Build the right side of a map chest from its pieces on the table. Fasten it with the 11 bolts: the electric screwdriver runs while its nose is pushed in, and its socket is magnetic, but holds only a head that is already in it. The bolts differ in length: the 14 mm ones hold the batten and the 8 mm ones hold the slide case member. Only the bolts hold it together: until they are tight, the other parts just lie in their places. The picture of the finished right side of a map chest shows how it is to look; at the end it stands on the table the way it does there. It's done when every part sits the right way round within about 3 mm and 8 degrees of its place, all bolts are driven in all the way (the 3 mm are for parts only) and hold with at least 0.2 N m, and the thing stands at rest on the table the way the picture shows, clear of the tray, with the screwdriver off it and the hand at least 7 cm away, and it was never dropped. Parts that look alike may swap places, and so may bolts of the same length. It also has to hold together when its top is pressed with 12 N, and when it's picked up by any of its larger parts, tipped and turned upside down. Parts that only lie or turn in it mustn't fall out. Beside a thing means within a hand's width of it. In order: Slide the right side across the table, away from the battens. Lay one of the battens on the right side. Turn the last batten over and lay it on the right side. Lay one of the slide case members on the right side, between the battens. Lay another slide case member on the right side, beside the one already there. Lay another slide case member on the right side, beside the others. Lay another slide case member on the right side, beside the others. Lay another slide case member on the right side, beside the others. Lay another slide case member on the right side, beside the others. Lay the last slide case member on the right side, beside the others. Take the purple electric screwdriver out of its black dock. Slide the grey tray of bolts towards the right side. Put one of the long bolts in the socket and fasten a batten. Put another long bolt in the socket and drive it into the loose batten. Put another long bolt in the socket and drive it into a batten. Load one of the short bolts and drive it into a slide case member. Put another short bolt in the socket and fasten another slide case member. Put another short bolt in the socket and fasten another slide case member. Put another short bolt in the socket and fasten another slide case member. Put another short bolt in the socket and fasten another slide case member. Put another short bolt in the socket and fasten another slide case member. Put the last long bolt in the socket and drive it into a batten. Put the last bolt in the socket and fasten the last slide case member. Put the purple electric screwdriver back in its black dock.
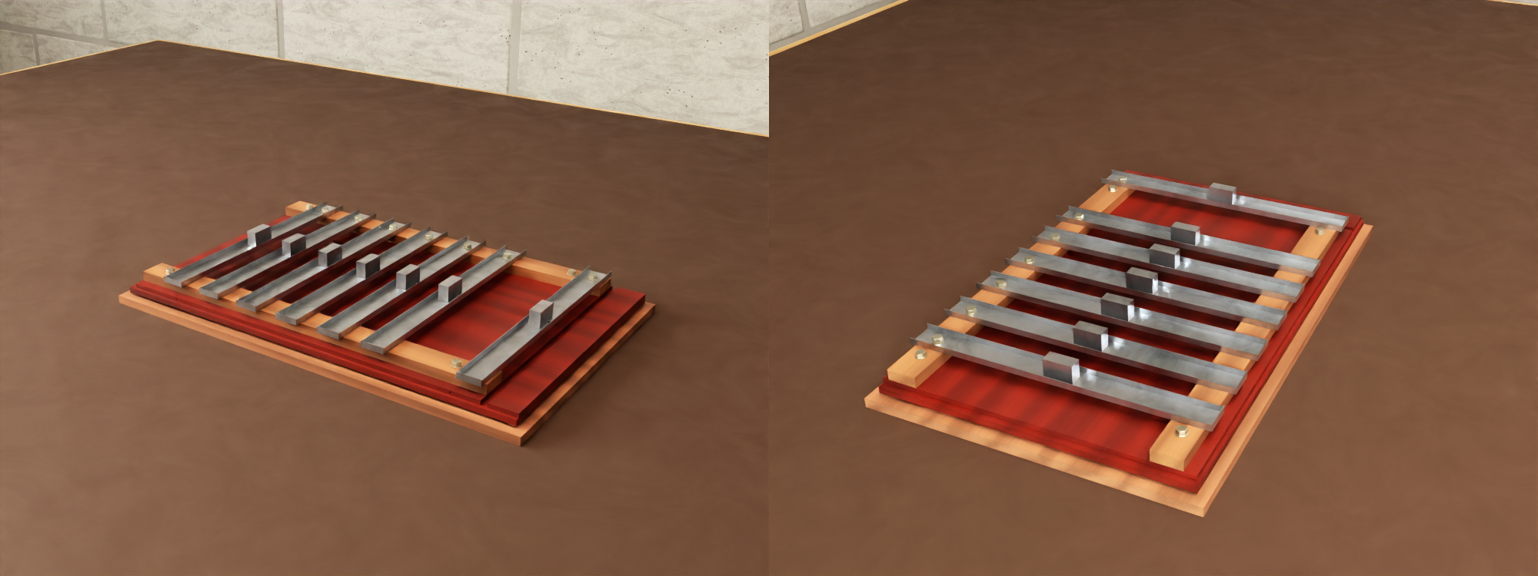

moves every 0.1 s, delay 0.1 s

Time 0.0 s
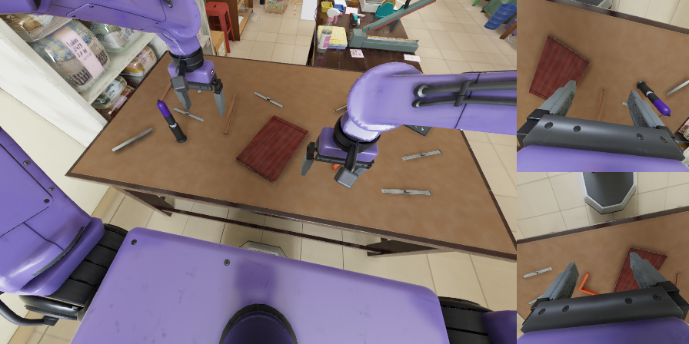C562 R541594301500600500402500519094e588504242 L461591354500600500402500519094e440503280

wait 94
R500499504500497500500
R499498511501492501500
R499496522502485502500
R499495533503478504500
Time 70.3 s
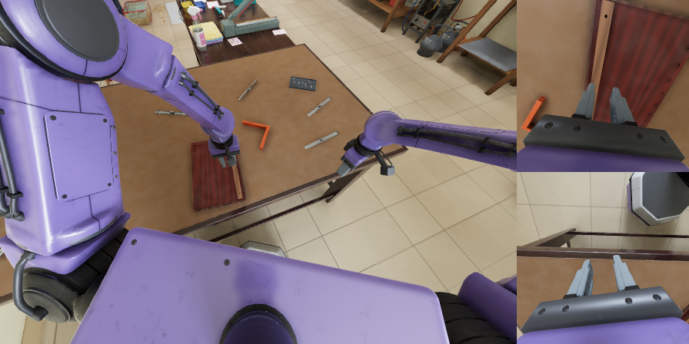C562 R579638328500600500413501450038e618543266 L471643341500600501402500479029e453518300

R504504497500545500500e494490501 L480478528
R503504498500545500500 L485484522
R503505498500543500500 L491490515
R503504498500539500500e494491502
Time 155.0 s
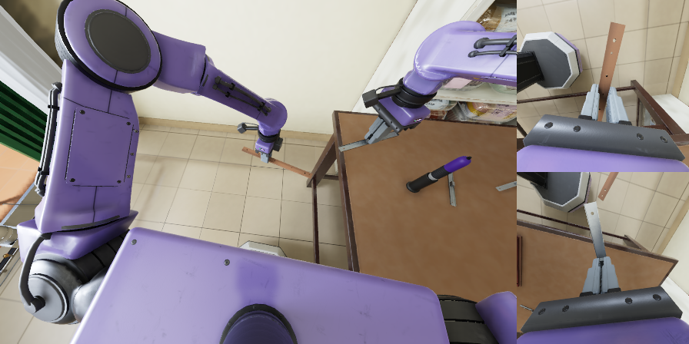C562 R579596329500600500470500595007e602515253 L508640343499600501543500590018e454530311

R497500502 L497500501 B443500496
R497500503 B448500495
R499500502 B453500495
B459500496
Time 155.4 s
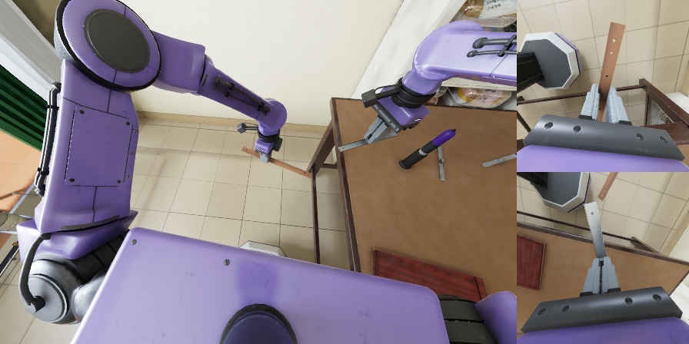C562 R578596329500600500470500595007e602515254 L508640343499600501543500590018e454530311

B464500496
L499501501 B470500496
R499501502 B477500497
R498501502 L498500501 B484500499
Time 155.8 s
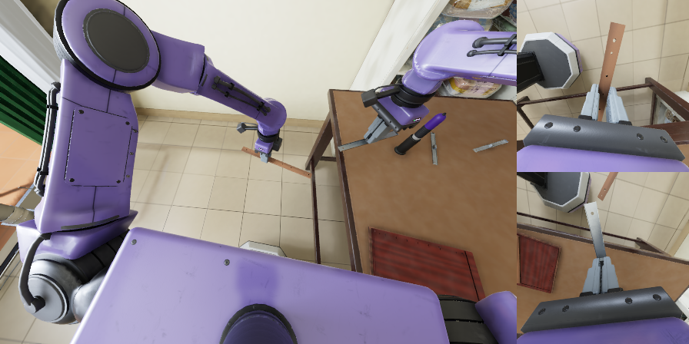C562 R578596329500600500470500595007e601515254 L508640343499600501543500590018e454530311

R498501504 L498500502500499500500 B490500499
R498501503500499500500 L498501502
R500500501500500500500 L500501501500500500500 B500500494
R504500497500501500500 L505500500500501500500 B501500485
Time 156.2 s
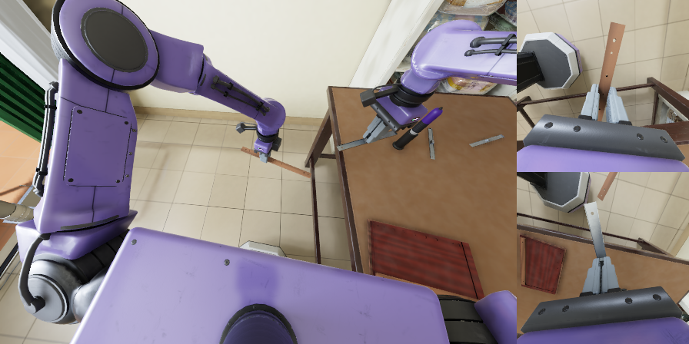C562 R578596330500600500469500595007e601515254 L507640343499600501543500590018e453530311

R511500492500503500500 L512500499500503500500 B500500473
R518500486500504500500 L520499497500505500500 B500500463
R522499482500505500500e513502481 L524499496500506500500 B500500453
R522500482500506500500 L526499496500506500500 B500500445
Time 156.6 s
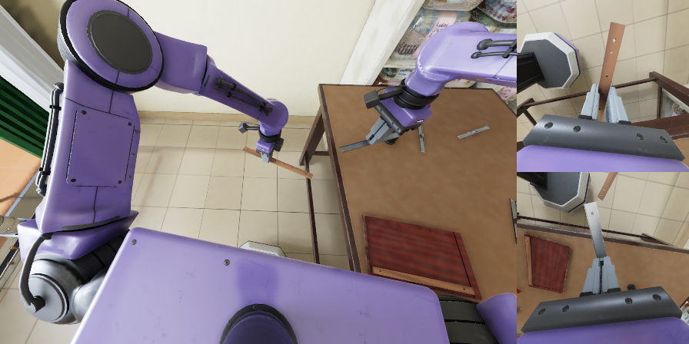C562 R580596328500600500471500596007e603514251 L510640342499600501545500589018e455530310

R520500483500506500500 L524500497500505500500 B500500437
R518500484500505500500 L522500496500505500500 B500500431
R516499484500505500500 L520500496500505500500 B500500425
R514499485500504500500 L518499496500504500500 B500500420
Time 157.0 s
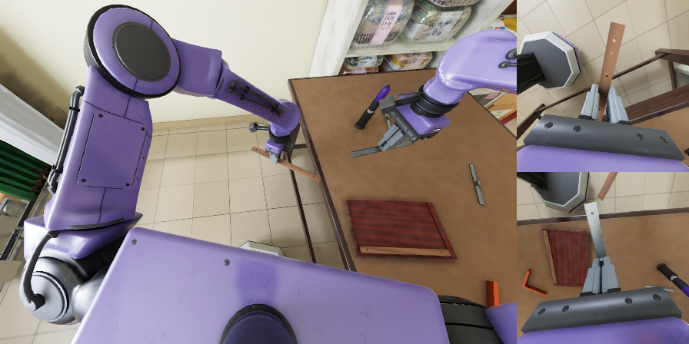C562 R587596322500600500478500597007e606515244 L517640341499600500551500586018e460533311

R512499487500504500500 L515499496501504500500 B500500416
R510500490499503500500 L512500497 B500500414
R507500492 L509500497500502499500 B500500414
B500500414
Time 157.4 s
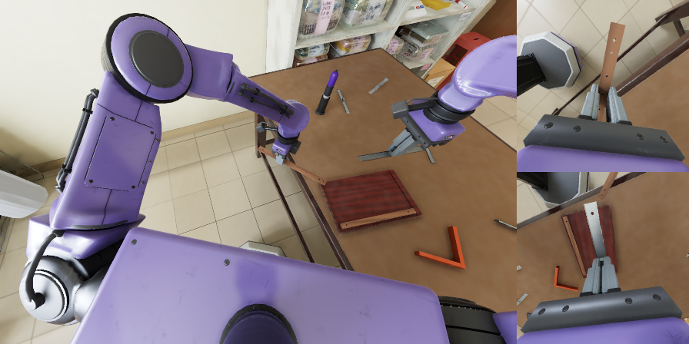C562 R591596318500600500482500598007e608515240 L523640341499600501554500584018e463534311

R501499498500501499500 L502500499500501500500 B500500416
R499499500 L499499500 B500500419
R497500503500500500500 L496499501500499500500 B500500424
R494500505500498500500 L493499502 B500500429
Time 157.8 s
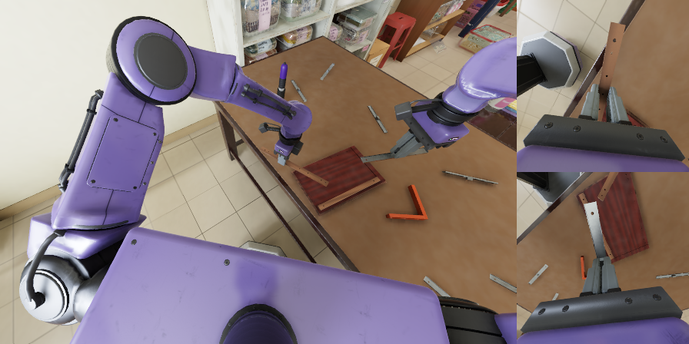C562 R592596317500600500483501599007e608515239 L524640340499600501556500583018e464535311

R491500508500497500500 L489500503500497499500 B500500436
R489499511500497500500 L486500503500497500500 B500500443
R486499513500496500500 L483500503500496500500 B500500452
R484500514500495500500 L481500503500496500500 B500500461
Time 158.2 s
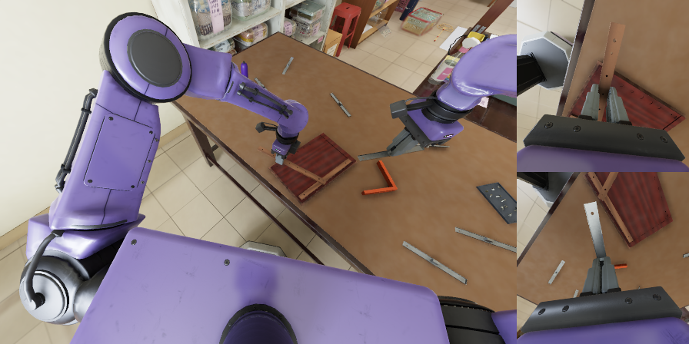C562 R590596319500600499481501598007e606515242 L521640341499600501553500585018e462534311

R482500516501495500500e494501517 L479500503500495500500 B500500471
R480500517501495500500 L477500504500495500500 B500500481
R478500517501494500500 L475500504500494500500 B500500491
R478499517500494500500 L475500503500494500500
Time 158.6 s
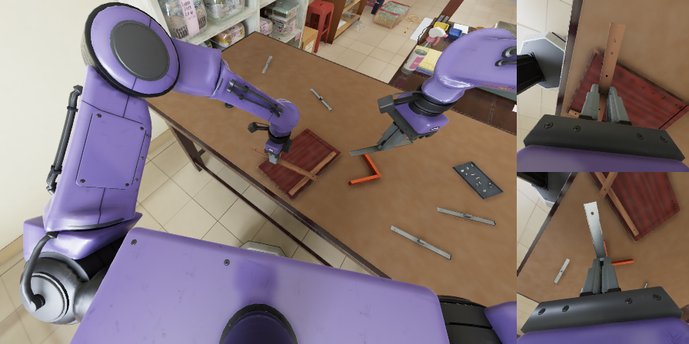C562 R585596324500600500476500597007e604515247 L515640342499600501549500587018e458532311

R479500515500495500500 L477500502500495500500
R485499512500496500500e495502514 L483499501500496500500
R491500507 L489500501
hold
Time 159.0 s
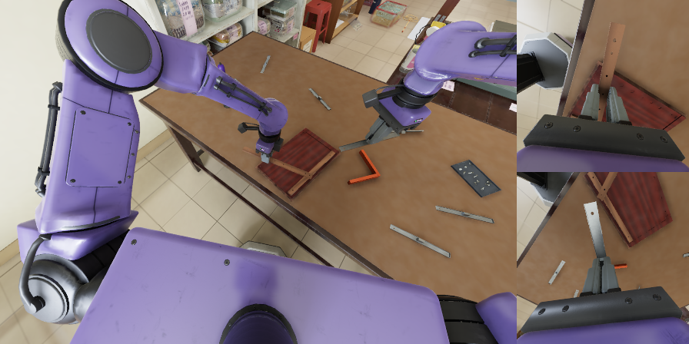C562 R578596329500600500470501595007e601514253 L508640343499600501544499590018e455530310

hold
hold
hold
hold
hold
